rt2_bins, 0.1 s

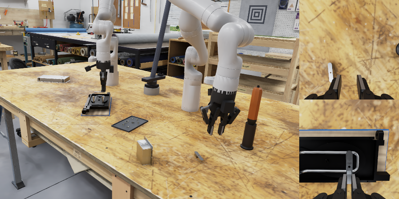R 344 -47 851, 0 0 -100, -67 -74 0, 7. L 414 652 869, -5 -9 -99, -77 64 -2, 28. Camera 1137 976 1203, -72 -62 -31, -67 74 5

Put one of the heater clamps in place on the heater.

0 128 128 128 128 128 128 254 127 136 125 133 126 132 171
